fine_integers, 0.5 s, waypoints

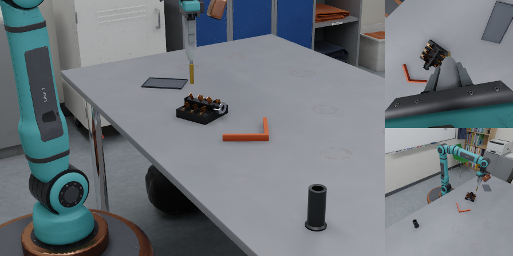R 531 -187 228, -4 -2 -100, 76 64 -5, 37. Base. Camera -1161 -1178 764, 79 47 -40, 49 -87 -3
53142,-18676,22775,-13103,-28208,578,3745,0,0,0

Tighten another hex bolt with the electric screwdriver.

54656,-23023,21461,-3906,-31162,4,0,0,-1,0
